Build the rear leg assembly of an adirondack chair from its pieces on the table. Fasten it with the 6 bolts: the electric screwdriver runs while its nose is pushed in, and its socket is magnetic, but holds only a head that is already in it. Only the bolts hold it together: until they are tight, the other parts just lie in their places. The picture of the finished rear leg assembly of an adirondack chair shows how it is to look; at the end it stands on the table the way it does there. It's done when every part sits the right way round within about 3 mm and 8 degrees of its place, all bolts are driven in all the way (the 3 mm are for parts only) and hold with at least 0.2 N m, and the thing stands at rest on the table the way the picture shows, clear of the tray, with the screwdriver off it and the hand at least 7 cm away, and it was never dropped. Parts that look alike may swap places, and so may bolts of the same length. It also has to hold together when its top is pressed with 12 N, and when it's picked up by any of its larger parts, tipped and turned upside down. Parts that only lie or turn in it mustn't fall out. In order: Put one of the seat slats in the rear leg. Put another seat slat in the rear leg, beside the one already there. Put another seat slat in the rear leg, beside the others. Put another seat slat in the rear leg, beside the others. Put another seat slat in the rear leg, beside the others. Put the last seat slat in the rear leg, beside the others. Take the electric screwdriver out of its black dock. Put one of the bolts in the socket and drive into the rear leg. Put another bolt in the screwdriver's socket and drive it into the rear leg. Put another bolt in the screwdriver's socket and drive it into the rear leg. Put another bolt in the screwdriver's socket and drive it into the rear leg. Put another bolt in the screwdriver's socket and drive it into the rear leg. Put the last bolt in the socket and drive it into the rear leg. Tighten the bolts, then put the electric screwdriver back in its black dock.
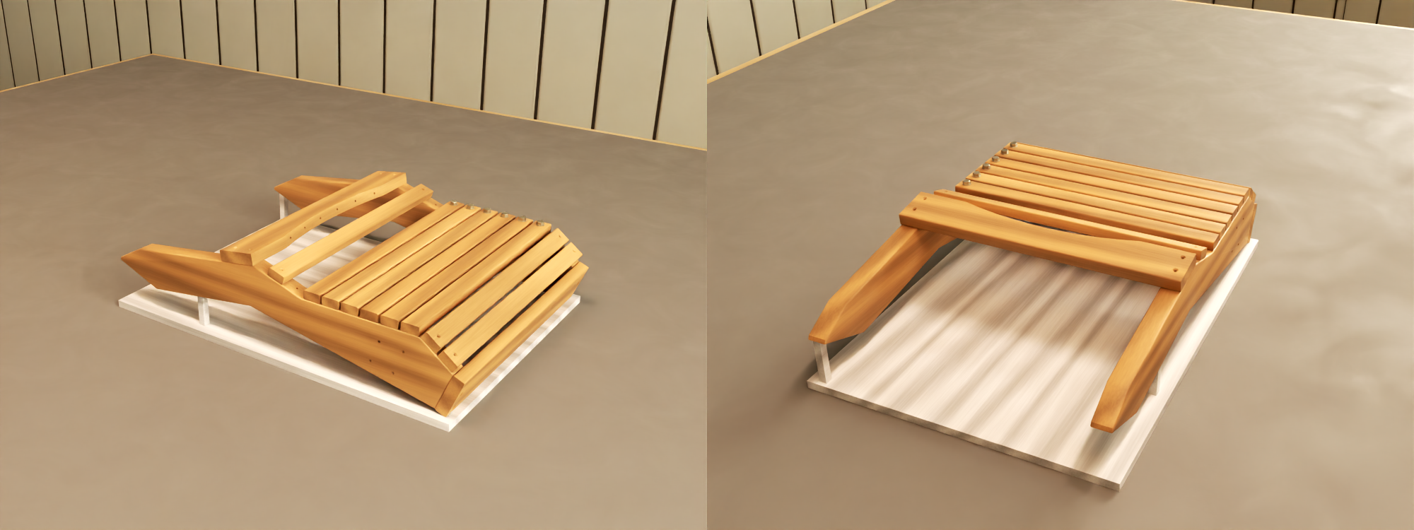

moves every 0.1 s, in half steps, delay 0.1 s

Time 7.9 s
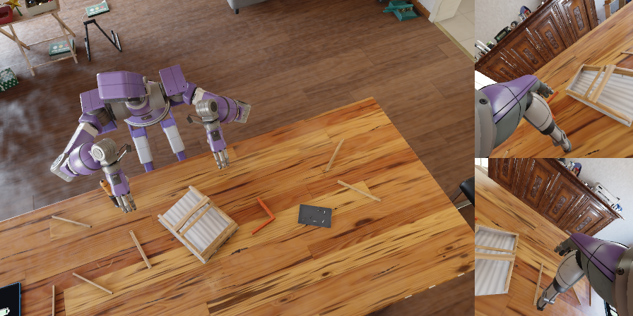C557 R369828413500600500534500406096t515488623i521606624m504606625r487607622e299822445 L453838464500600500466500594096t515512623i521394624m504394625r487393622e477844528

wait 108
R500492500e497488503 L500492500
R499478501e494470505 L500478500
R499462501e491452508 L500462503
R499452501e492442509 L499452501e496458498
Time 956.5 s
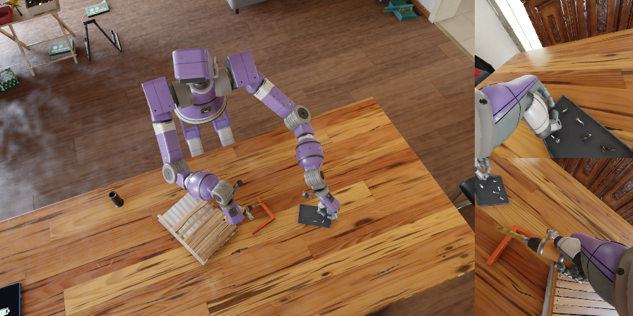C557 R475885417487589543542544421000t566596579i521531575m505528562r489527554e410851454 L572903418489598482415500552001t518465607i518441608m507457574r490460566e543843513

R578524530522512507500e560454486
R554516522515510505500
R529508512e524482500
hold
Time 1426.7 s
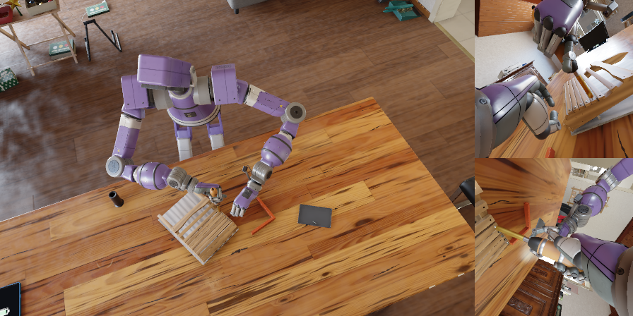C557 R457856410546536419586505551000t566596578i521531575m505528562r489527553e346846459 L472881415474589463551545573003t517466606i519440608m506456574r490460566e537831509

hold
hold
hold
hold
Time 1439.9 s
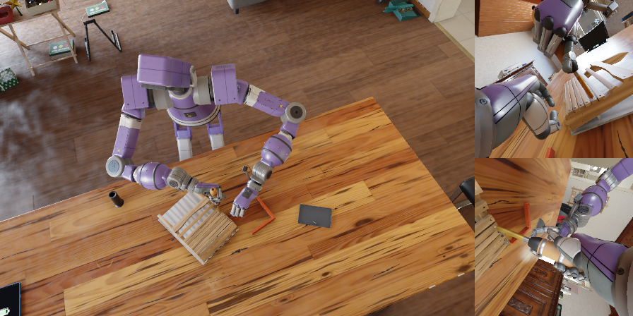C557 R457856410546536419586505551000t566596578i521531575m505528562r489527553e346846459 L472881415474589463551545573003t517466606i519440608m506456574r490460566e537831509

hold
hold
hold
hold
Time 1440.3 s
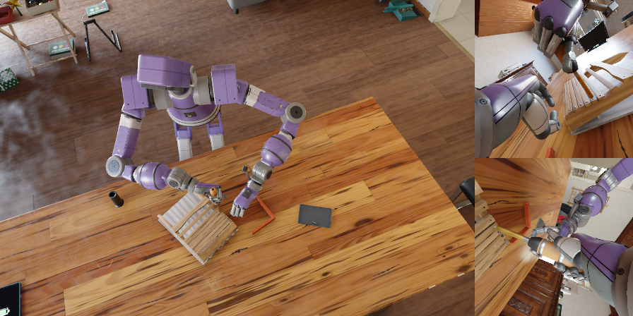C557 R457856410546536419586505551000t566596578i521531575m505528562r489527553e346846459 L472881415474589463551545573003t517466606i519440608m506456574r490460566e537831509

hold
hold
hold
hold
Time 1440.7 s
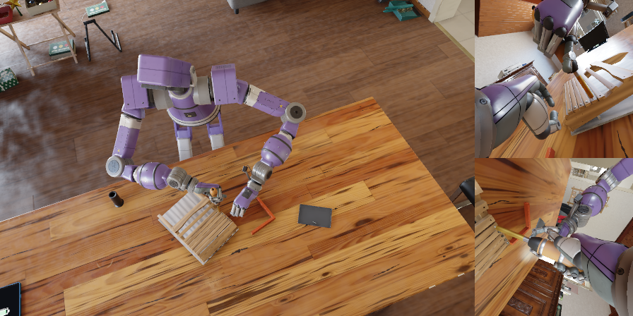C557 R457856410546536419586505551000t566596578i521531575m505528562r489527553e346846459 L472881415474589463551545573003t517466606i519440608m506456574r490460566e537831509

hold
hold
hold
hold
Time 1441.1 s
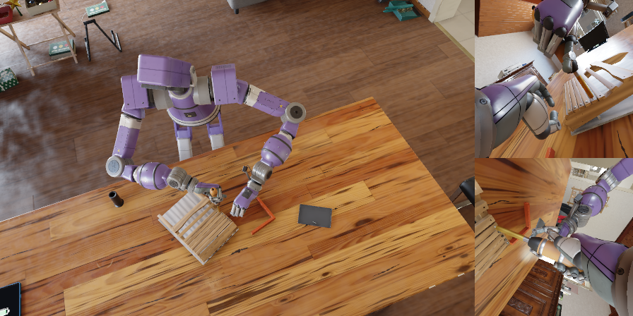C557 R457856410546536419586505551000t566596578i521531575m505528562r489527553e346846459 L472881415474589463551545573003t517466606i519440608m506456574r490460566e537831509

hold
hold
hold
hold
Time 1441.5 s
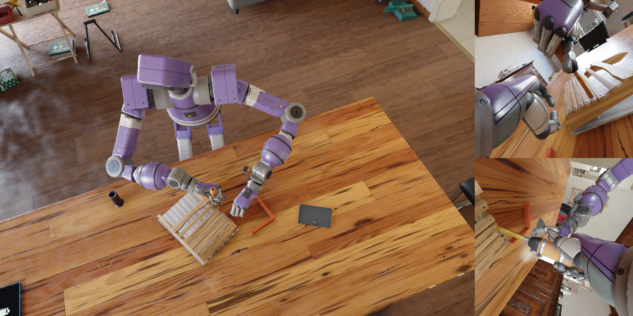C557 R457856410546536419586505551000t566596578i521531575m505528562r489527553e346846459 L472881415474589463551545573003t517466606i519440608m506456574r490460566e537831509

R499500501
R496502498501500499500
R496502498503500497500
R496504498
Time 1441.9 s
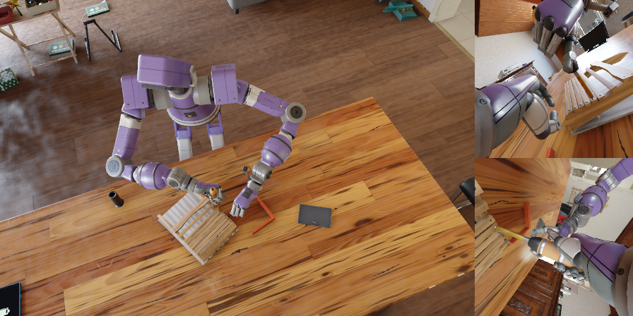C557 R457857410546536419586505551000t566596578i521531575m505528562r489527553e345846459 L472881415474589463551545573003t517466606i519440608m506456574r490460566e537831509

hold
hold
R499502501
hold
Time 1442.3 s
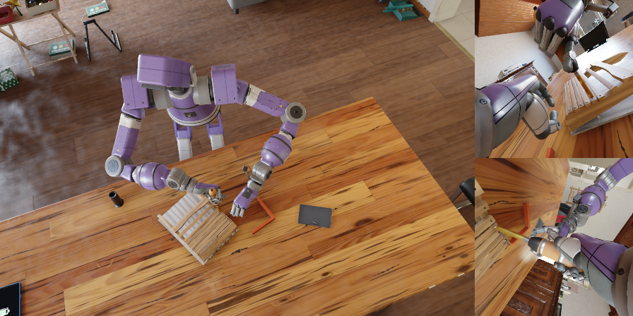C557 R456857410546537419586504551000t566596578i521532575m505528562r489527553e345846459 L472881415474589463551545573003t517466606i519440608m506456574r490460566e537831509

R501500501
hold
hold
R500500500
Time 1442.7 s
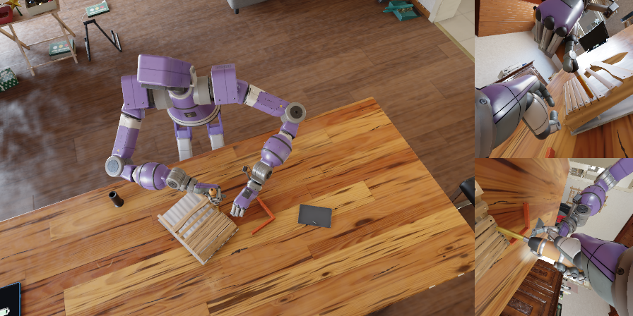C557 R456857410546537419586504551000t566596578i521531575m505528562r489527553e345846459 L472881415474589463551545573003t517466606i519440608m506456574r490460566e537831509

R501500499
R500500497
R499500499
hold
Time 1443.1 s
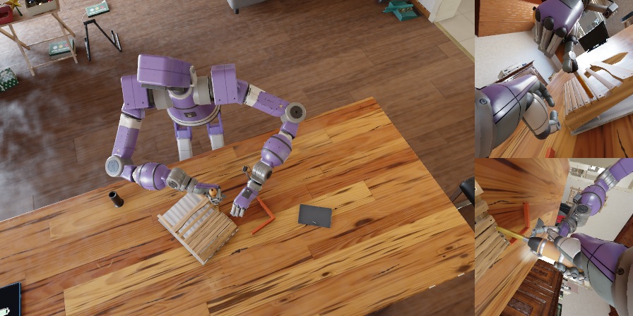C557 R456857410546537419586504551000t566596578i521531575m505528562r489527553e345845459 L472881415474589463551545573003t517466606i519440608m506456574r490460566e537831509

R499498501
hold
R500500500
hold
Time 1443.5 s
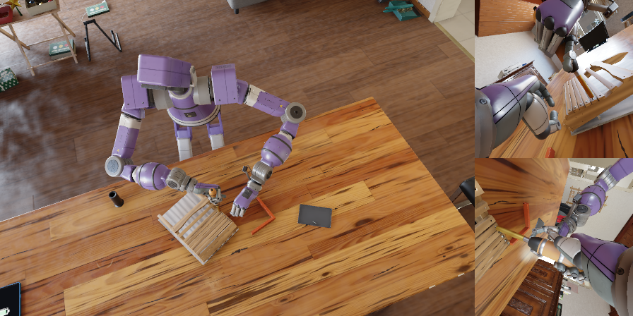C557 R456857410546537419586504551000t566596578i521532575m505528562r489527553e345846459 L472881415474589463551545573003t517466606i519440608m506456574r490460566e537831509

hold
hold
hold
hold
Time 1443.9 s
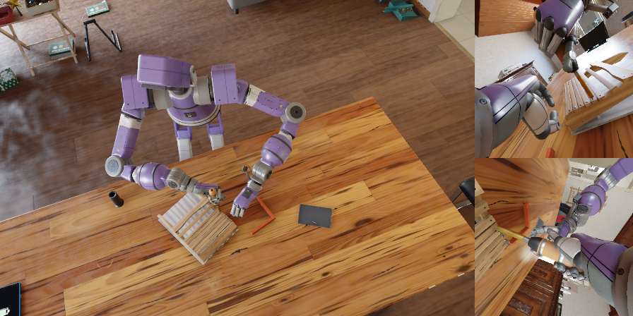C557 R456857410546537419586504551000t566596578i521532575m505528562r489527553e345846459 L472881415474589463551545573003t517466606i519440608m506456574r490460566e537831509

hold
Re494478487
hold
R500500500
